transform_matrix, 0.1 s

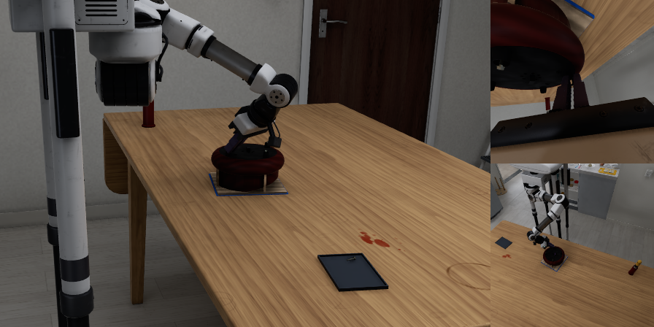R 559 320 876, -35 56 -75, -85 -53 0, 6. Base. Camera 24 -1277 1347, 32 90 -29, 94 -33 3
matrix: 0.401 -0.847 -0.350 0.559 -0.632 -0.532 0.564 0.320 -0.663 -0.005 -0.748 0.876; gripper: 0.006
base: 0.000 0.000 0.000

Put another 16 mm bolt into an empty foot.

matrix: 0.402 -0.847 -0.348 0.558 -0.633 -0.532 0.563 0.322 -0.661 -0.006 -0.750 0.875
